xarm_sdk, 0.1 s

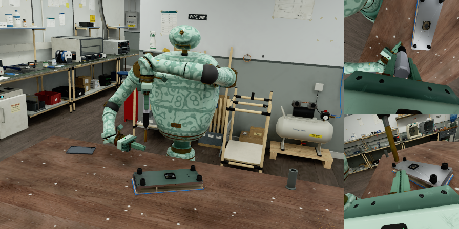R 375 -105 883, 15 99 -8, 99 -15 0, 2. L 375 -92 1105, 0 1 -100, 93 36 0, 29. Base. Camera 1757 454 1515, -92 -27 -29, -30 95 5
right.set_servo_cartesian([374.9, -104.8, 882.6, -179.5, -85.5, 80.7])
right.set_gripper_position(14)
left.set_servo_cartesian([375.0, -91.7, 1105.2, -180.0, -0.4, 111.1])
left.set_gripper_position(226)
base.move(0.0, 0.0, 0.0)

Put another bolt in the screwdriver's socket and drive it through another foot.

right.set_servo_cartesian([374.6, -100.8, 885.2, -180.9, -85.4, 82.1])
right.set_gripper_position(3)
left.set_servo_cartesian([374.9, -92.0, 1106.0, -180.0, -0.5, 111.1])
left.set_gripper_position(148)
base.move(0.0, 0.2, 0.0)
